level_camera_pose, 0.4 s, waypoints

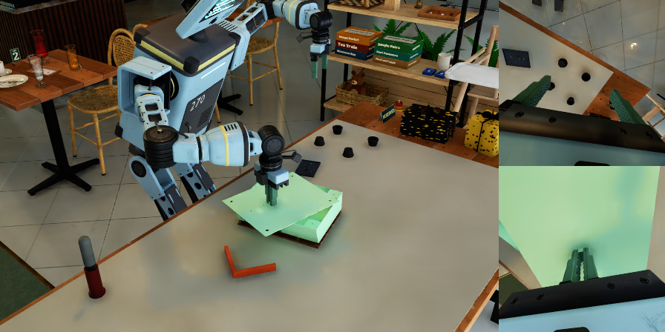R 35 901 1326, 0 100 0, 58 0 -82, 8. L 265 764 2075, 0 100 0, 44 0 90, 110. Base. Camera 1060, -2 51 86, 100 4 0
R509725582500600500558500418008 L566691769500600500544500590110 B500500500

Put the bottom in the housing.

R512725597500600500512500401000
